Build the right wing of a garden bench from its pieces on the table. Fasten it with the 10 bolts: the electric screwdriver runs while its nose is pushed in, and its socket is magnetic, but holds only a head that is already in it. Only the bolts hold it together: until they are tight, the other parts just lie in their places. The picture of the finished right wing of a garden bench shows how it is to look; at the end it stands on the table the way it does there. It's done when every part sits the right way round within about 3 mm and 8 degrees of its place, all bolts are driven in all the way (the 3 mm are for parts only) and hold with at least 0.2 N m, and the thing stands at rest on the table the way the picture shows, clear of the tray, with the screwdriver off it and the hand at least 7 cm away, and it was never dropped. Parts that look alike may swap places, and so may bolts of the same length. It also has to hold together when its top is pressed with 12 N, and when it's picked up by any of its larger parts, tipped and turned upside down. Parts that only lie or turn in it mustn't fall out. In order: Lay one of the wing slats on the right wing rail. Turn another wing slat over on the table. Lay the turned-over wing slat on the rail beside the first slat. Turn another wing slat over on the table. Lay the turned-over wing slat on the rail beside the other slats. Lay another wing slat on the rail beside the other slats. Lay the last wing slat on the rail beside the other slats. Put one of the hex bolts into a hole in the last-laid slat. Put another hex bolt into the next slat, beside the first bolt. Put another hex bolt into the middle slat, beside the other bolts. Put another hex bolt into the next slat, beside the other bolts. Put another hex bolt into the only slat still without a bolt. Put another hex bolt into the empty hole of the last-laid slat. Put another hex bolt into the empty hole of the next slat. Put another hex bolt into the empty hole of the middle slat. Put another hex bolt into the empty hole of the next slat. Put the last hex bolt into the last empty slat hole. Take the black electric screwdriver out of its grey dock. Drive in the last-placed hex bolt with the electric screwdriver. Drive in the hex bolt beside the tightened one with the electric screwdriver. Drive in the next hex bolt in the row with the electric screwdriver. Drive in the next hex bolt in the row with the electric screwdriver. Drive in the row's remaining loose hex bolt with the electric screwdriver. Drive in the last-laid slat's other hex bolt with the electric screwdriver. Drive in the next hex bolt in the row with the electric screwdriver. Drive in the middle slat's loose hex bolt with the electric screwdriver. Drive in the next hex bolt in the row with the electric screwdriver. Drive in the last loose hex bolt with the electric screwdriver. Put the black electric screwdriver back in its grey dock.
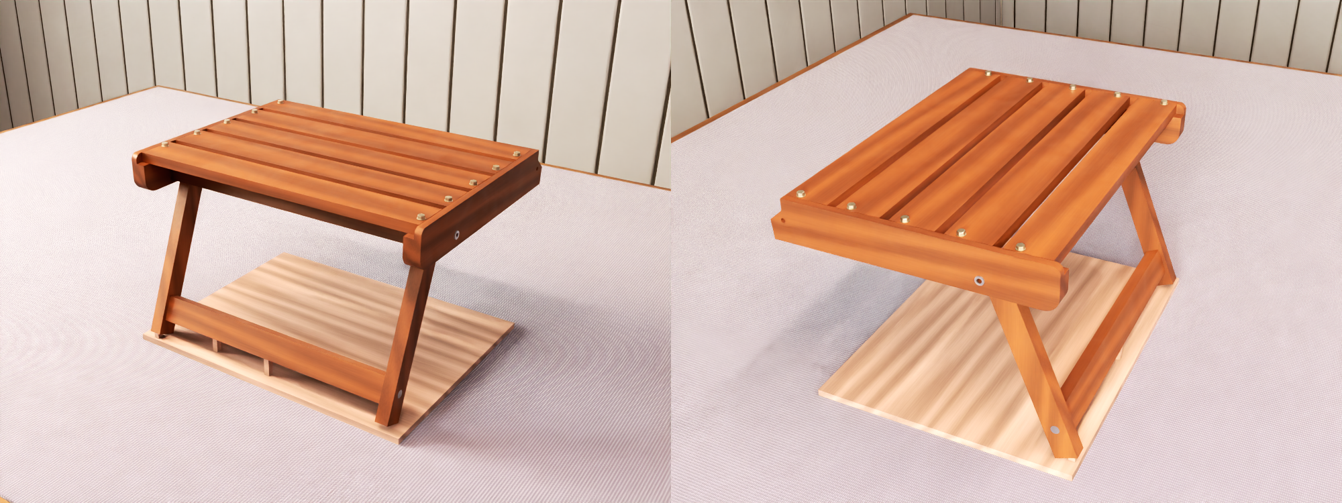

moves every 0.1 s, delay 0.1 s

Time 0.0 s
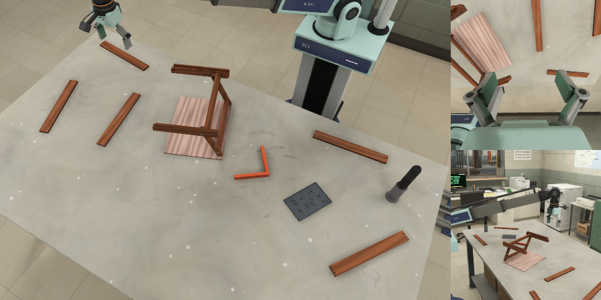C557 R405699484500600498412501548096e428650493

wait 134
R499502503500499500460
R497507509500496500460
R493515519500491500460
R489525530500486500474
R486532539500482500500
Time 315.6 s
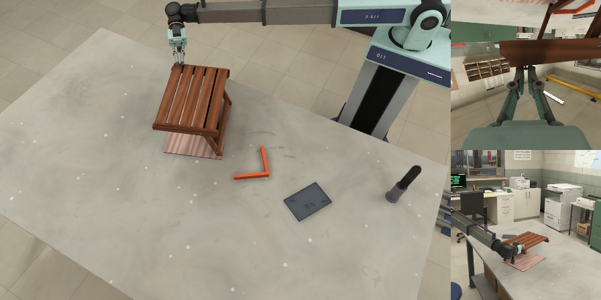C557 R452742510513524404599500513006e470725560

R499501500499501500500
R499501500499501500500
R499500501500502500500
R500501499
hold
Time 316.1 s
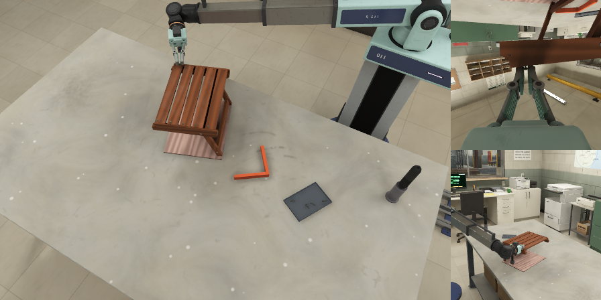C557 R452742510511523403599500511006e471726560

R500502499500500500500
hold
R500503500
R500502500
hold
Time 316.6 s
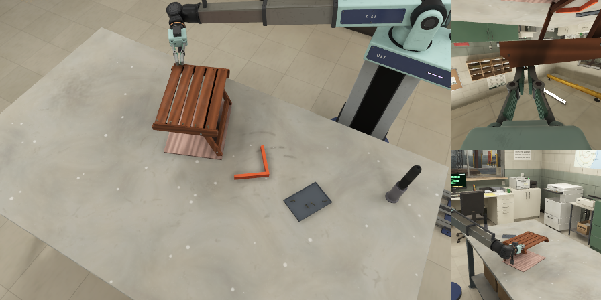C557 R452743510511523403599500511006e471726560

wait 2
R500501499
R499501498
hold
R499501497
R498501497
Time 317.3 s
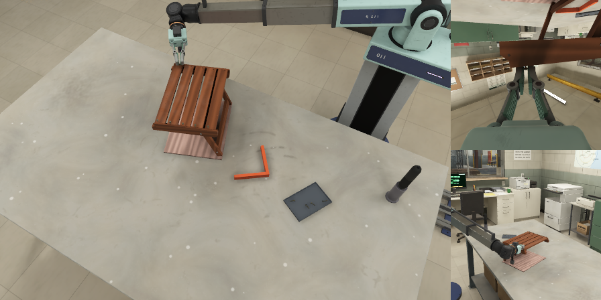C557 R452743510511523403599500511006e471725560

R497501496
hold
hold
R499502498500499500500
R500502499
R501501500
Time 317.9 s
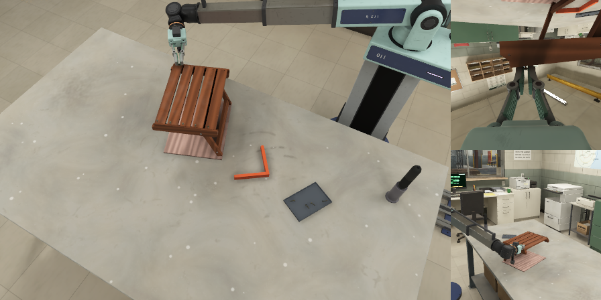C557 R452742510511523403599500511006e470725560

R501501500500499500500
R501501501
hold
hold
hold
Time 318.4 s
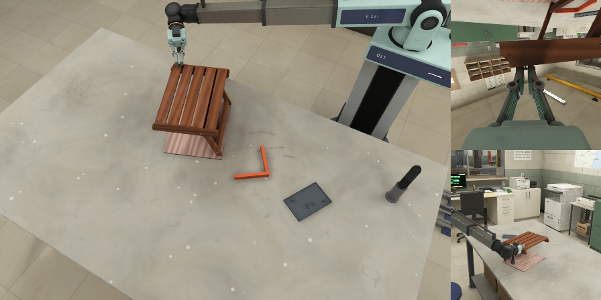C557 R452743510512523403599500512006e470725560

R500501501
hold
hold
R499501500
R498501501
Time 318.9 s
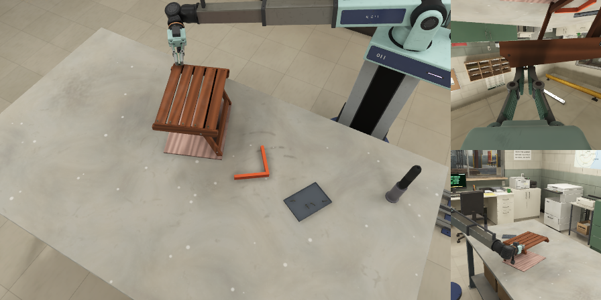C557 R452743510512523403599500513006e469726560

R497501502
hold
R496502502500501501500
R496501503
hold
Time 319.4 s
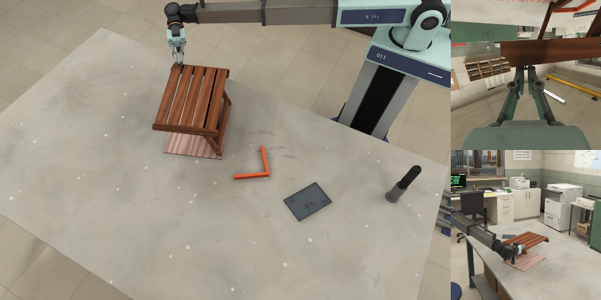C557 R451742510513523403599499513006e469726560

R498499502501500500500
R499498502501499500500
R500498501
R500500501500499501500
R500501501500499501500
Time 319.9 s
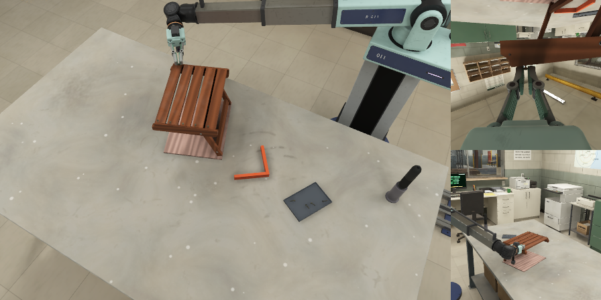C557 R451742510513523404599499514006e468725560

hold
R500501501
R500501501
hold
R500501500
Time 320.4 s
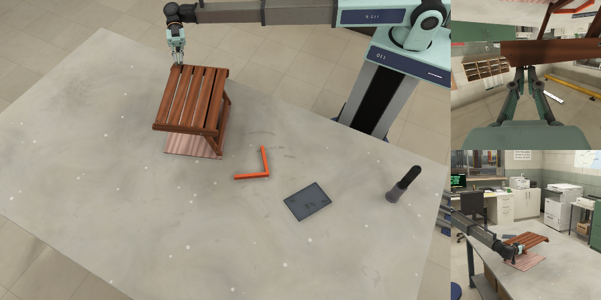C557 R451742510514523404599500515006e468725560

hold
hold
hold
hold
R500501501
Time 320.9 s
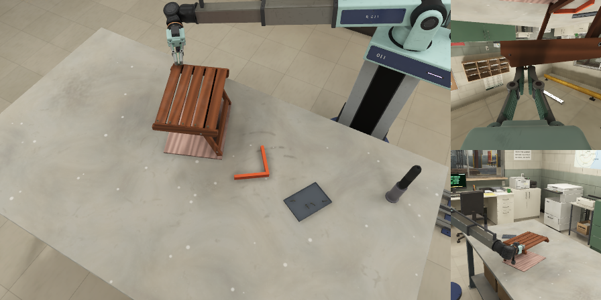C557 R451742510514523404599500514006e468725560

R500501502
R500501503
hold
R501501504
R501501505
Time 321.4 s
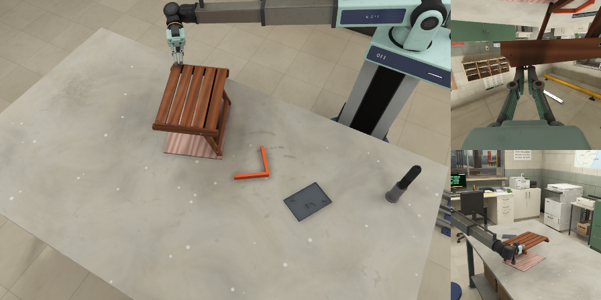C557 R451742510514523404599501515006e468726560

R501501504
hold
R500501501
R500501500501501499500
R500501499
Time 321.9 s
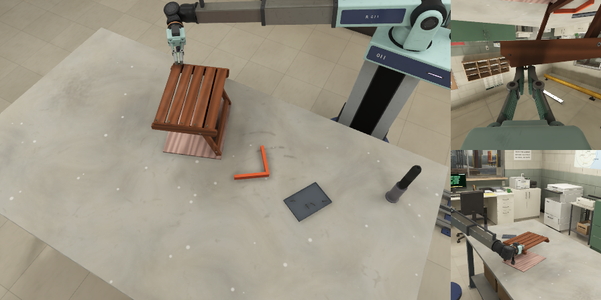C557 R451742511514523404599501514006e468726561

hold
R499501499
R499501498
hold
hold
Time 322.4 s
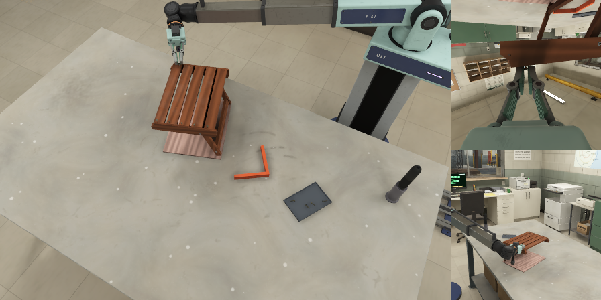C557 R451742511513523404599500514006e469725561

R500501500
R501501500
hold
R502501500
R502501500
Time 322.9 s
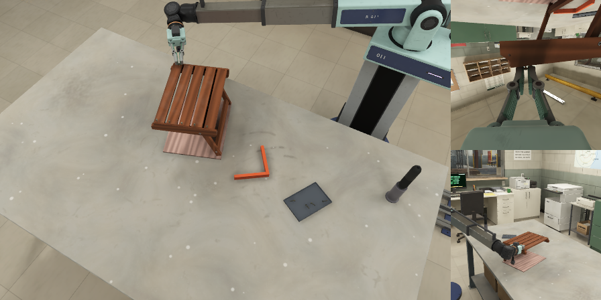C557 R452742511513523404599500514006e469725561

R503501501
R504501501500500500500
R504501500
hold
R502501499501501500500
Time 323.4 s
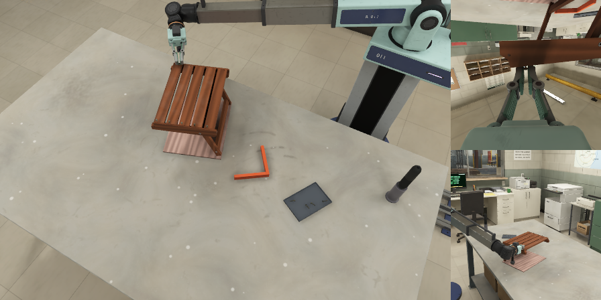C557 R452743511512523403599500513006e470726561

R500501498
R499501498501502499500
hold
R498501499500502500500
hold
